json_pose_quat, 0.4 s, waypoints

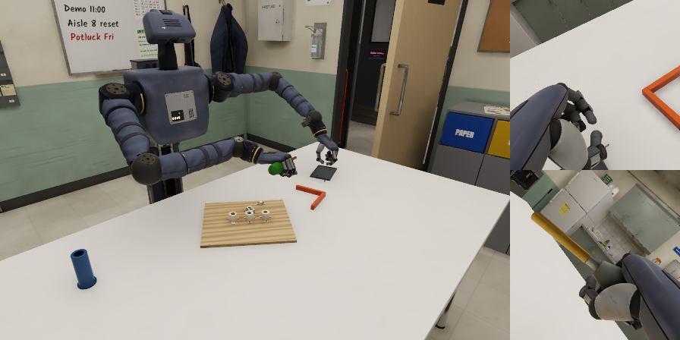R 583 130 163, 58 16 -80, 66 49 57, 0, tips 36 62 103, 19 35 72, 5 33 72, -9 28 69, -21 28 68. L 483 474 84, 5 -26 -96, -99 -11 -3, 2, tips 18 -34 106, 18 -60 108, 6 -43 74, -10 -41 65, -21 -39 59. Camera 1186 -616 624, -66 63 -41, 69 73 0
{"right": {"position": [0.583, 0.130, 0.163], "rotation": [0.227, 0.455, 0.832, 0.221], "gripper": 0.000, "thumb": [0.036, 0.062, 0.103], "index": [0.019, 0.035, 0.072], "middle": [0.005, 0.033, 0.072], "ring": [-0.009, 0.028, 0.069], "little": [-0.021, 0.028, 0.068]}, "left": {"position": [0.483, 0.474, 0.084], "rotation": [0.079, 0.737, -0.662, 0.107], "gripper": 0.002, "thumb": [0.018, -0.034, 0.106], "index": [0.018, -0.060, 0.108], "middle": [0.006, -0.043, 0.074], "ring": [-0.010, -0.041, 0.065], "little": [-0.021, -0.039, 0.059]}}

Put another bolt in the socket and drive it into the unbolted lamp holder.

{"right": {"position": [0.582, 0.130, 0.164], "rotation": [0.226, 0.455, 0.833, 0.219], "thumb": [0.034, 0.066, 0.102], "index": [0.021, 0.045, 0.056], "middle": [0.005, 0.043, 0.057], "ring": [-0.010, 0.042, 0.050], "little": [-0.022, 0.041, 0.046]}, "left": {"position": [0.487, 0.501, 0.065], "rotation": [0.042, 0.646, -0.758, 0.084], "gripper": 0.003, "index": [0.018, -0.060, 0.107], "middle": [0.006, -0.044, 0.074], "ring": [-0.010, -0.040, 0.066]}}
